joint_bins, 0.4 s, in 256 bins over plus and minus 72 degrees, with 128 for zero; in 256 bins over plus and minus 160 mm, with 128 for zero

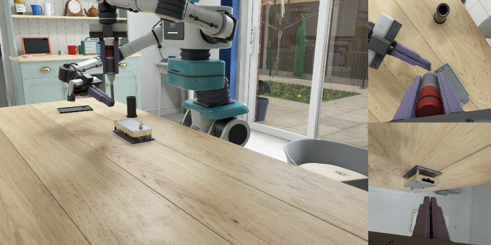R joints 64 12 -73 52 -48 80 -93, 453 92 855, -47 80 -37, -87 -50 1, 2. L joints 102 29 -86 97 -78 98 -40, 446 105 977, -1 0 -100, -95 33 1, 31. Torso joints 303. Base. Camera 763 1348 1112, -43 -87 -26, -90 44 0

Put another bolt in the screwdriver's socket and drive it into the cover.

128 128 128 128 128 128 128 33 128 128 128 128 128 128 128 0 128 128 128 128
